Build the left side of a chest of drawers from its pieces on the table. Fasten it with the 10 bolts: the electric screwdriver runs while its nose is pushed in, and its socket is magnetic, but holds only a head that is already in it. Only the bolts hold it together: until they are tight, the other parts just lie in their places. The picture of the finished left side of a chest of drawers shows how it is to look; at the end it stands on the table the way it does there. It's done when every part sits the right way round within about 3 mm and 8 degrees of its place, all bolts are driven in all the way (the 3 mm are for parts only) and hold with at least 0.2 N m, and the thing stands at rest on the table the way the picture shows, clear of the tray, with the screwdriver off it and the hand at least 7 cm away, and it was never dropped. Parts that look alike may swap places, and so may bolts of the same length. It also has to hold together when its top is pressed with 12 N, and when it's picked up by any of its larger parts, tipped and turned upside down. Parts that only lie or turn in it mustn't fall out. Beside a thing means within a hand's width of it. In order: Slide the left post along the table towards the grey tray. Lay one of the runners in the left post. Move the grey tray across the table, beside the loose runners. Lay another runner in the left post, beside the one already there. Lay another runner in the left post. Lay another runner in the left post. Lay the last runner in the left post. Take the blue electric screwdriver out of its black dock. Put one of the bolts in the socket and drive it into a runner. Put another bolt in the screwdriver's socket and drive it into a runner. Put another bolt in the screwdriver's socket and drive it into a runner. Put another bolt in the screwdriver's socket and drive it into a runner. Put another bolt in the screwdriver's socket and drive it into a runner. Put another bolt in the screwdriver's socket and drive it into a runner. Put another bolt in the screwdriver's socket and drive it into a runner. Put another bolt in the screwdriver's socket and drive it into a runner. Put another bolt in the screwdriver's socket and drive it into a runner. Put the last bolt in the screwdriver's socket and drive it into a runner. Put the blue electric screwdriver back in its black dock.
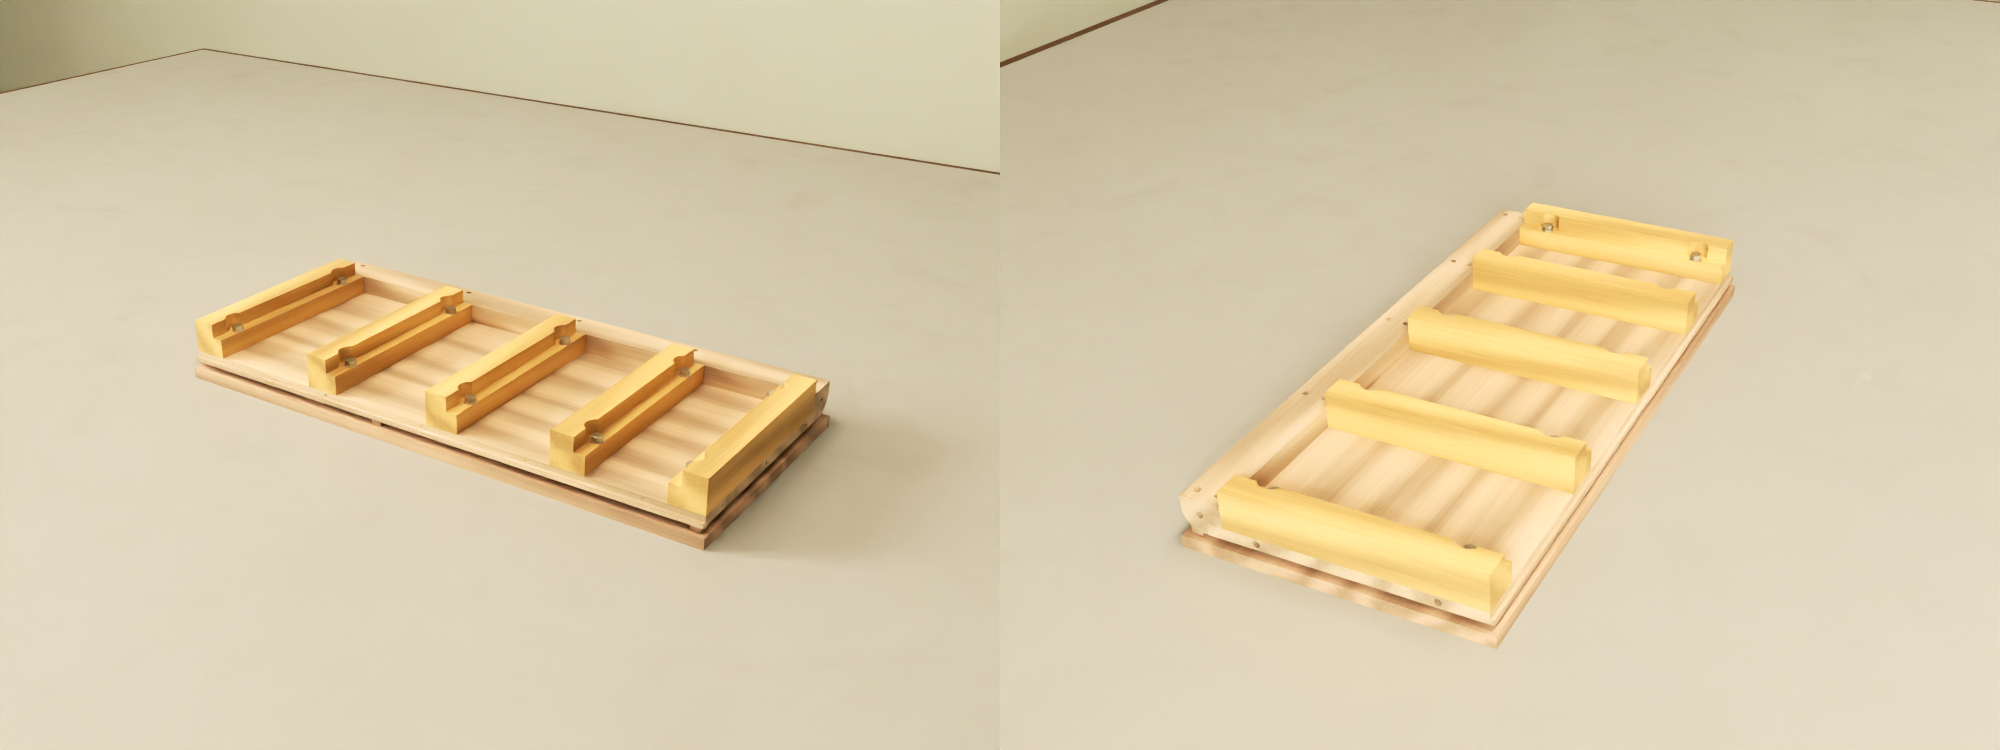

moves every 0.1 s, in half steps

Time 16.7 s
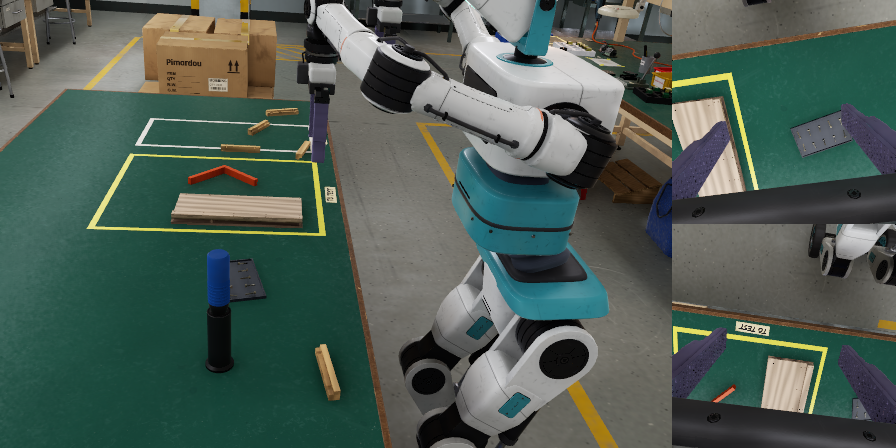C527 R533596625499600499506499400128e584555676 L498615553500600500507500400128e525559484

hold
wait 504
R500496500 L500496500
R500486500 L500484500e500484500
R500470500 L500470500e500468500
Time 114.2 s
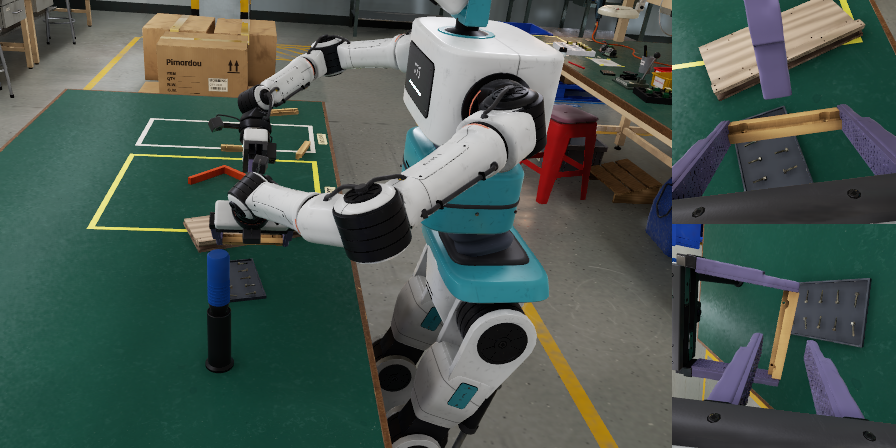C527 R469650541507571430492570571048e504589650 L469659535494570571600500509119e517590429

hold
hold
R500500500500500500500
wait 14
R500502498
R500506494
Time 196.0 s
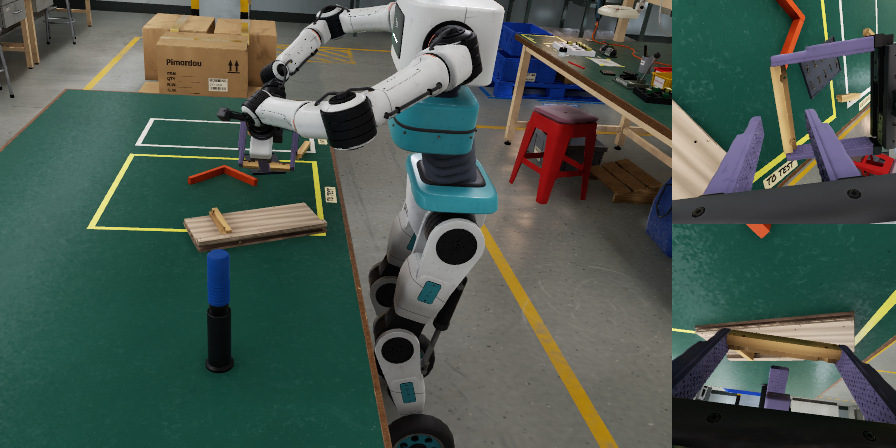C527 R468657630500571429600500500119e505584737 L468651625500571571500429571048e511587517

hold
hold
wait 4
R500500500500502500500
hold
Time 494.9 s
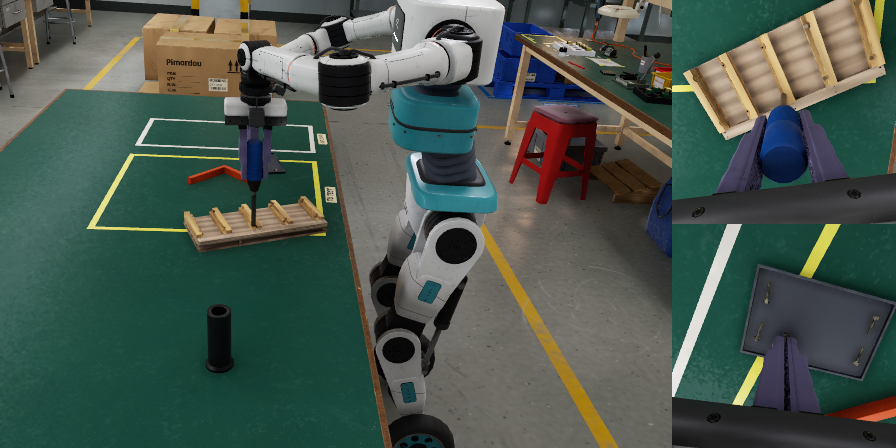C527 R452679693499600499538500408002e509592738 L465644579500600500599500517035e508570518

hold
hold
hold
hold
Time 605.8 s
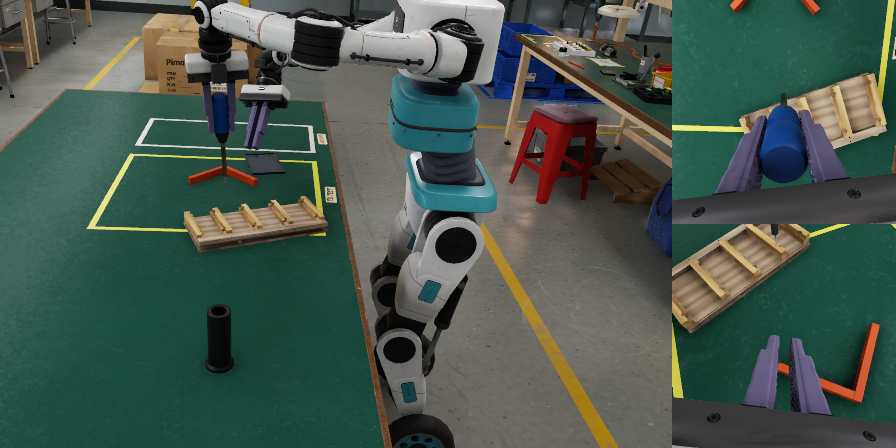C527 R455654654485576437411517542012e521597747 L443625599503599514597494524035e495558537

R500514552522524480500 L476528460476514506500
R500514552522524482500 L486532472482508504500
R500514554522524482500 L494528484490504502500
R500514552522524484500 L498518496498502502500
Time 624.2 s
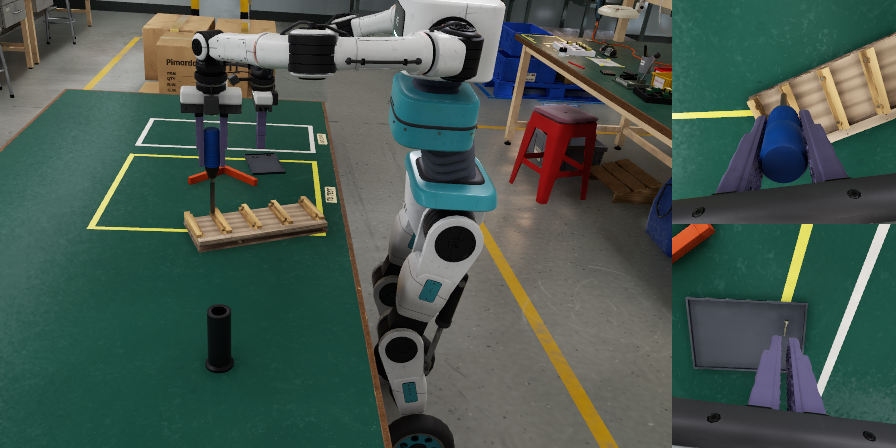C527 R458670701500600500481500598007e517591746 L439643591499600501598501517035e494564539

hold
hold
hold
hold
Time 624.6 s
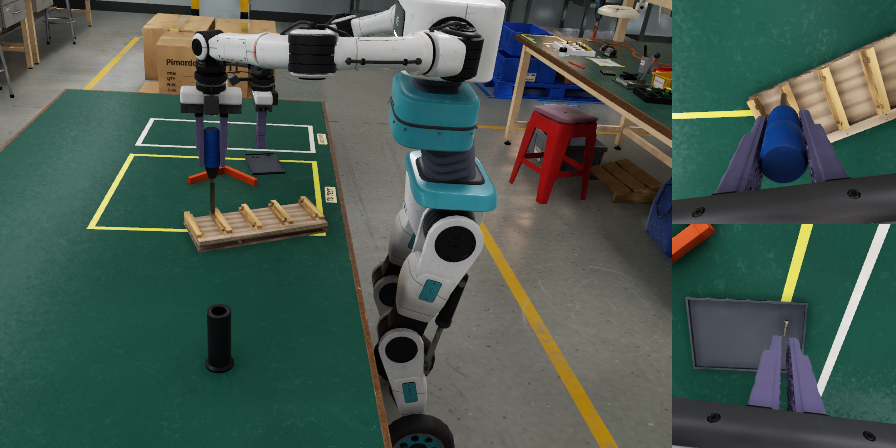C527 R458670701500600500482500598007e517591746 L439643591499600501598501517035e494564539

hold
hold
hold
hold
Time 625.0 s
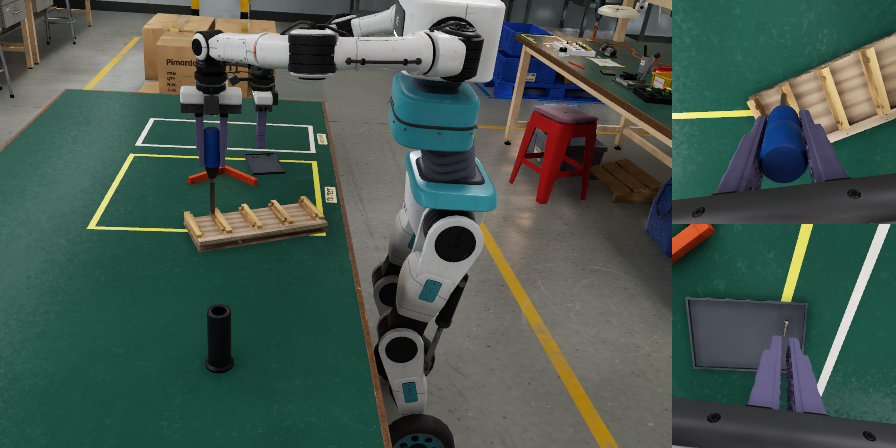C527 R458670701500600500482500598007e517591746 L439643591499600501598501517035e494564539

hold
hold
hold
hold
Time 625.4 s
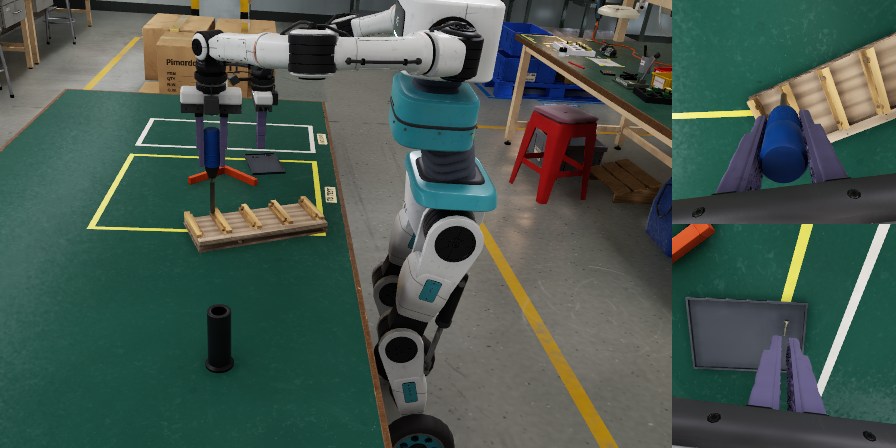C527 R458670701500600500482500598007e517591746 L439643591499600501598501517035e494564539

hold
hold
hold
hold
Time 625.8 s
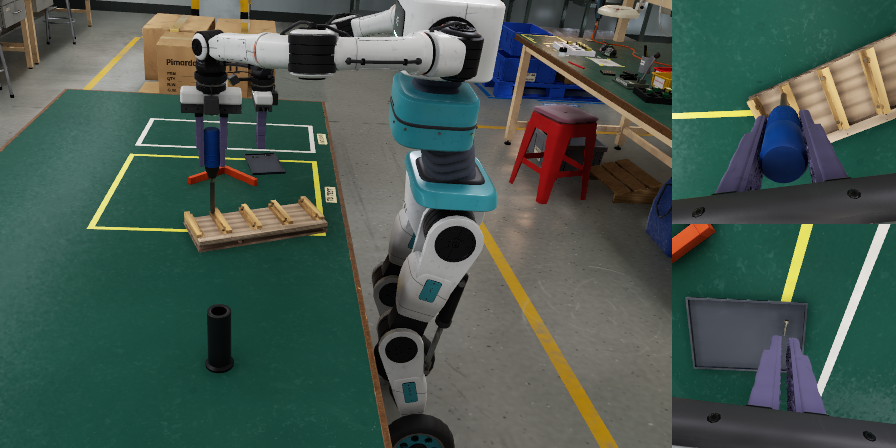C527 R458670701500600500482500598007e517591746 L439643591499600501598501517035e494564539

hold
hold
hold
hold
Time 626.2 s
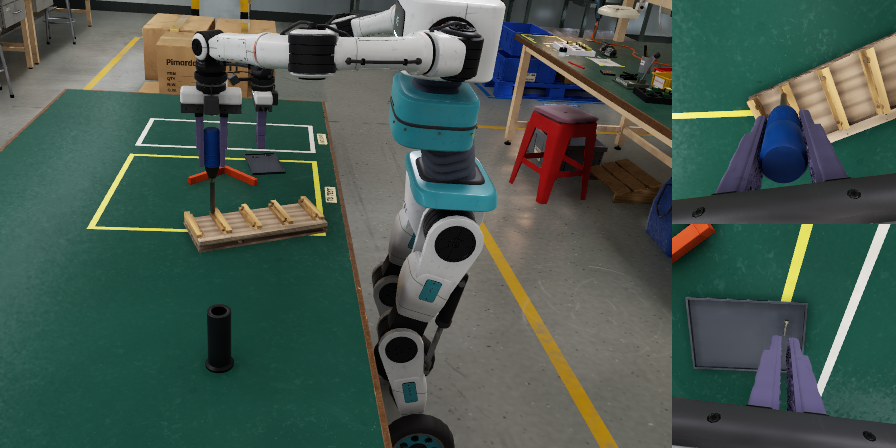C527 R458670701500600500482500598007e517591746 L439643591499600501598501517035e494564539

hold
hold
R498504500 L500512498
R498510498 L500514498
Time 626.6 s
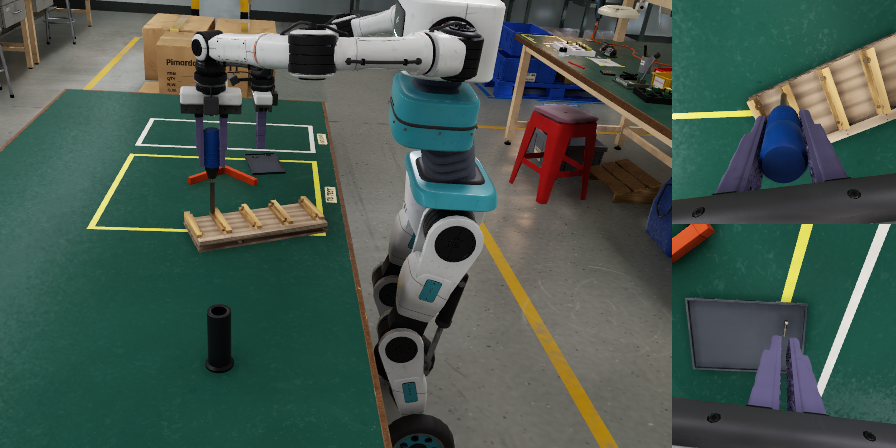C527 R457671701500600500482500598007e516591746 L439644591499600501598500517035e494564540

R496520498
R492528500 L502512500
R494526500
R496520500
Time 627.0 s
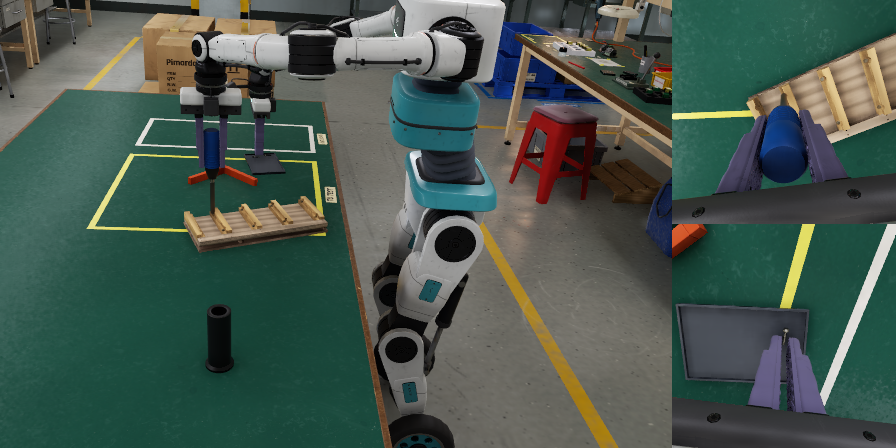C527 R456676701500600500482500598007e516593744 L439644591499600500598500517035e494564540

R498516500
R500514500
R500510500
R498506500
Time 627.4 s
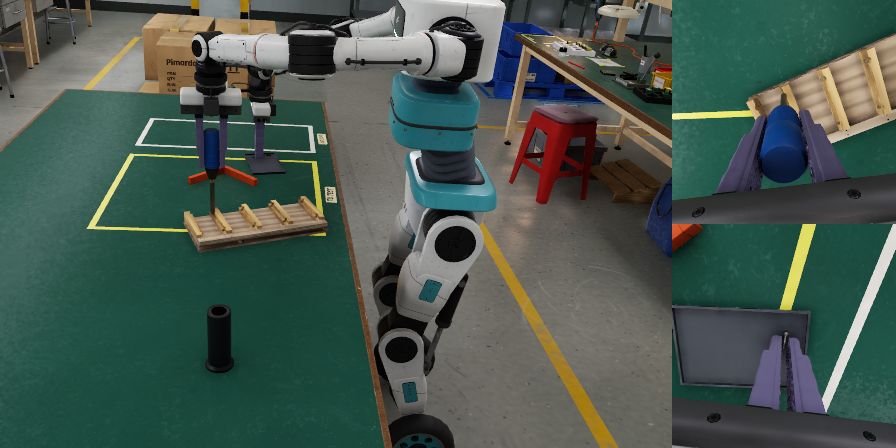C527 R456679701500600500482500598007e516594743 L439644591499600500598501517035e494564540

hold
hold
R500500500500500500493
hold
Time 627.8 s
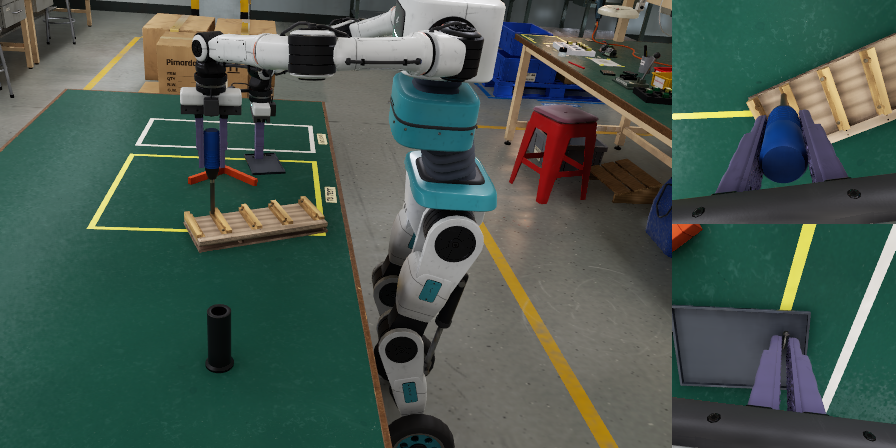C527 R456679701500600500481500598007e516594743 L439644591499600500598501517035e494564540

hold
hold
hold
hold
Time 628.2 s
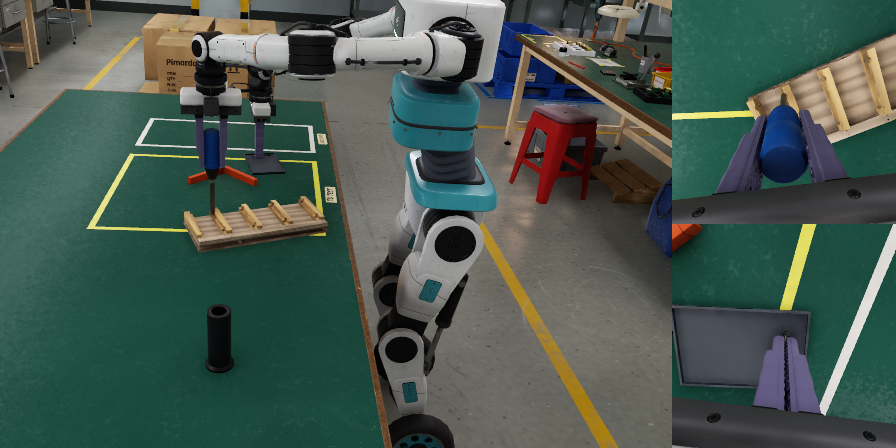C527 R456679701500600500481500598002e516594743 L439644591499600500598501517035e494564540

hold
hold
hold
L502510500
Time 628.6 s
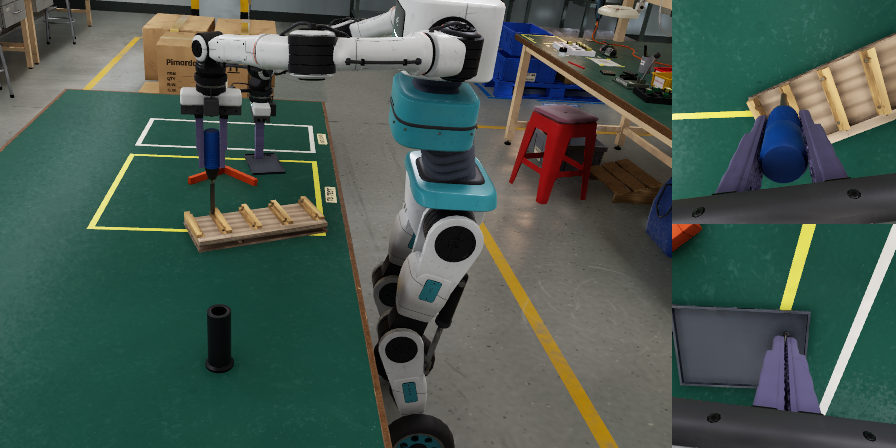C527 R456679701500600500482500598002e516594743 L439644591499600500598501517035e494564540

hold
hold
hold
hold
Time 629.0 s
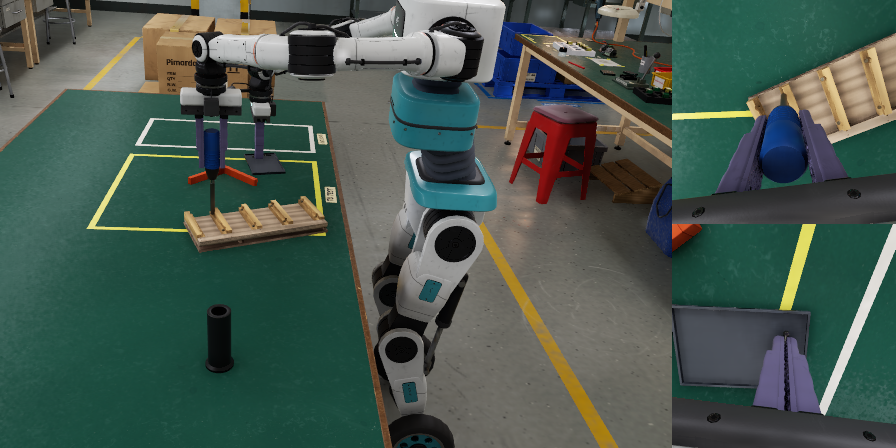C527 R456679701500600500482500598002e516594743 L439644591499600500598501517035e494564540

hold
L502510500
hold
hold
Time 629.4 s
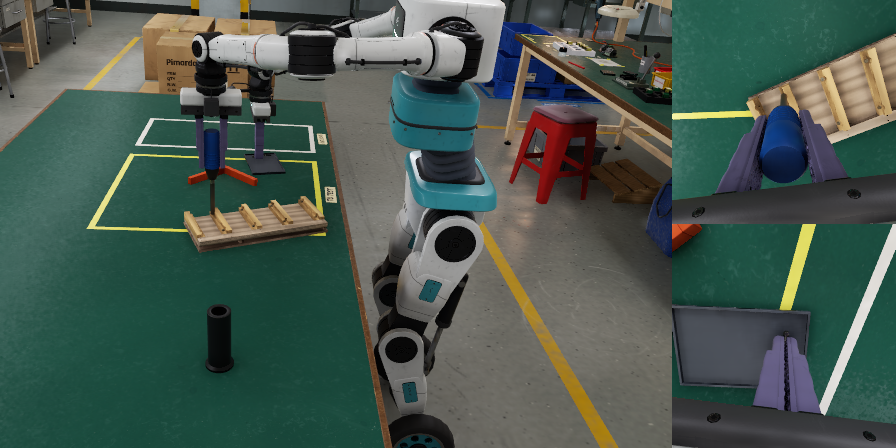C527 R456679701500600500482500598002e516594743 L439644591499600500598501518035e493564540

hold
hold
hold
hold
L502512500
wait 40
R498496500 L500506500
R498488498 L500500500
R498474494498496500500 L500498496
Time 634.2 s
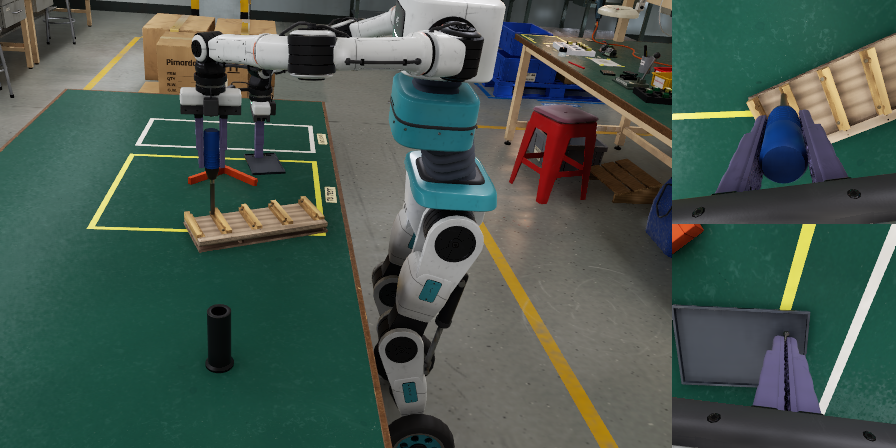C527 R456677701500600500481500598002e516594743 L439644591500600500598500517035e493564540

R498458482494492502500 L500502490506500498500
R500454468488486504500 L498504482514500496500
R500464454482478506500 L496506474522500494500
R500478444478472508500 L496508468528500492500
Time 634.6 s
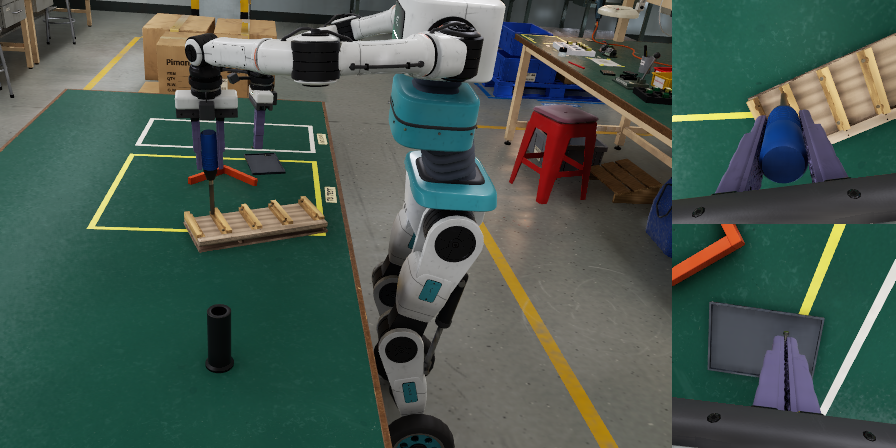C527 R456669694497600492470507595002e517591746 L439644588502599511598496517035e496566535

R502486440478470508500 L494510464532500492500
R502488440478472510500 L494510464532500492500
R500488440476472510500 L496510470528500494500
R498488442476472512500 L496508478520500496500
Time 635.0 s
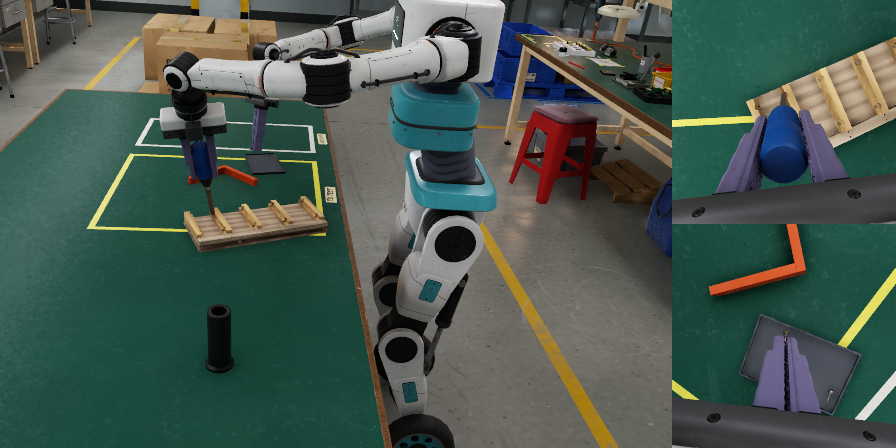C527 R456666681493596474449519584002e518593746 L437645581507593536598487515035e501573527

R498486442478472514500 L498502488512500496500
R500486444478472514500 L498494494
R498484444478474516500 L500482496500502500500
R498484442478474518500 L500476494
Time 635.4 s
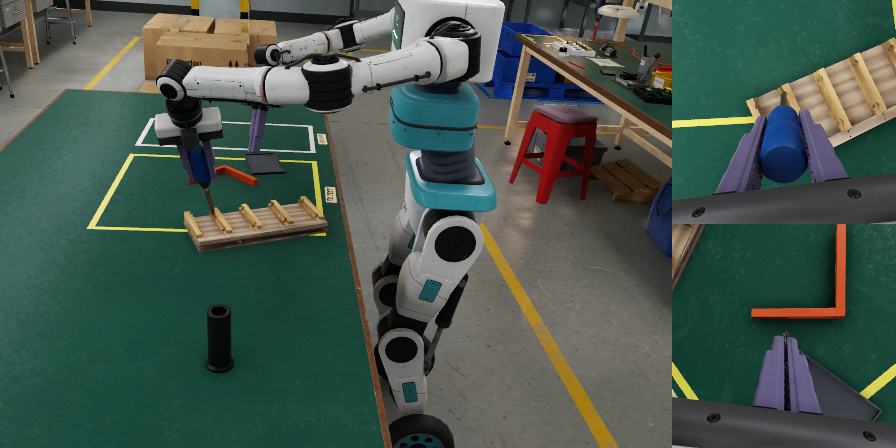C527 R455663669490590457431525567002e519595746 L437645579509591541598484514035e501574527

R500484440480474518500 L498478492
R500482442480476520500 L500474498502502500500
R502484444480476520500 L508462510502510504500
R502484444478478522500 L516448528504518508500
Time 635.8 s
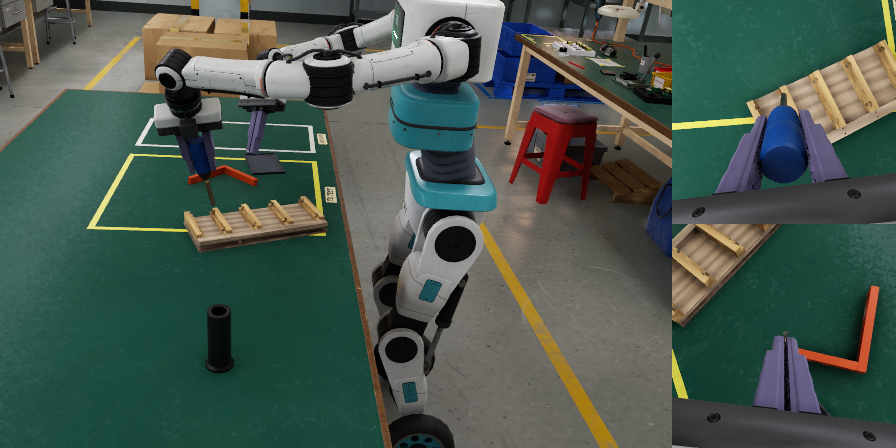C527 R455659656487580441416522549002e520599744 L437639579509591541598485510035e502571526

R502484444478478522500 L522444546504524512500
R500484442480478524500 L526444556504528514500
R498484444480480526500 L526444560506530514500e500476500
R500484446480482524500 L526444562506530514500
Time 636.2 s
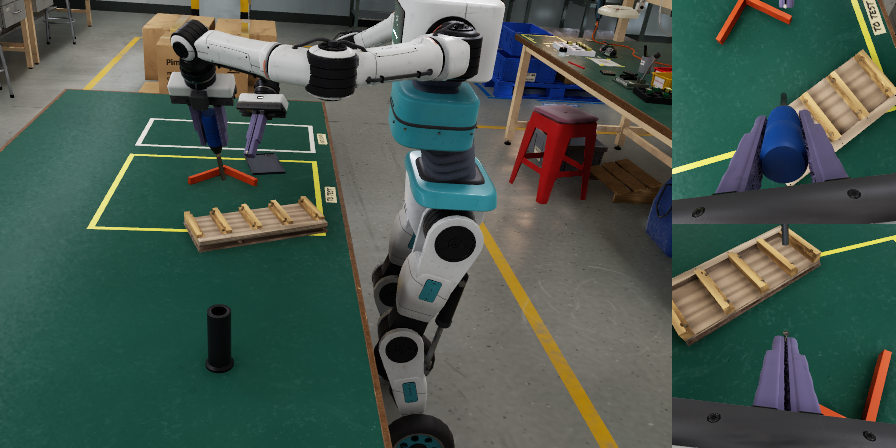C527 R455656643485567428406512531002e521604742 L443627590508590542599496490035e502567524

R500486450482482522500 L528446562506530514500
R502488458486486518500 L528448562506530514500
R502492472490490514500 L526448564506528514500
R500494484494494508500 L524458562506526512500
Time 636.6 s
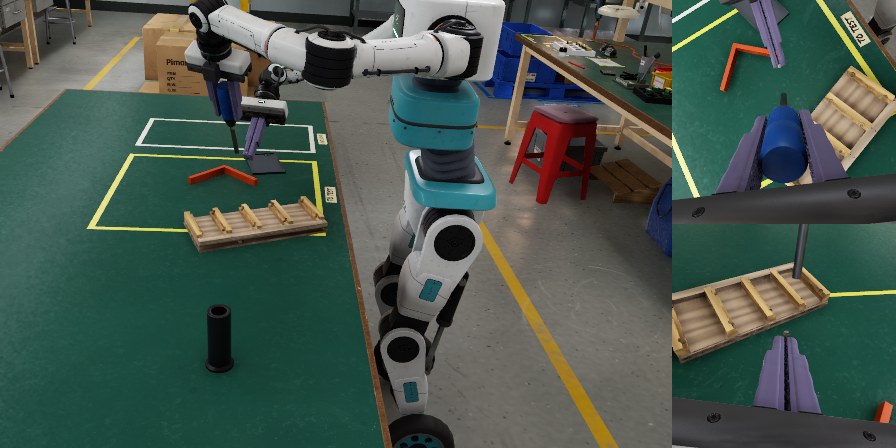C527 R455653634484557419402501520002e521608738 L449615604508589544594508468035e501563527

L520478552504520510500
L514498536502512506500
R502500500500500500500 L506508518502506502500
L502508506
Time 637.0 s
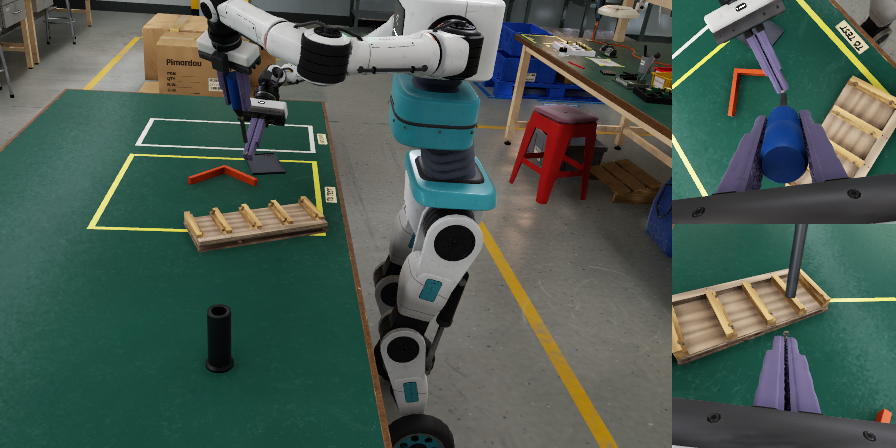C527 R455653633485556418402500519002e521608737 L452613613508589545590513458035e499563529

L500504500
hold
hold
hold
L500498500
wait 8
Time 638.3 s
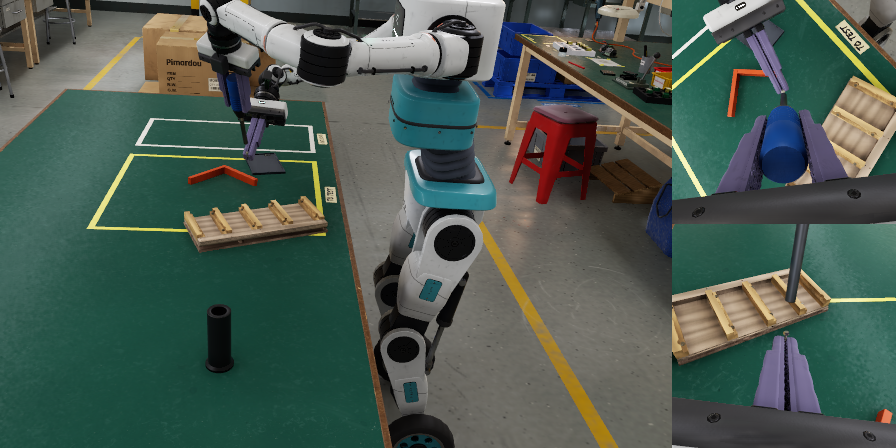C527 R455653633485556418402500519002e521608738 L452614613508589545590513458035e499563529

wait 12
L500500500
L500508504
L502514506
L502518510
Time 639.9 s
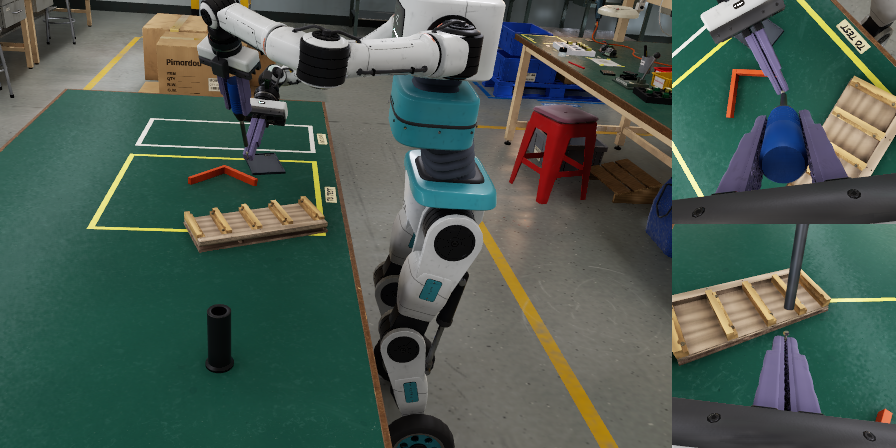C527 R455653633485556418402500519002e521608738 L452617614508589545590513458035e499564530

L500518510
L500518510
L500514508
L500510508
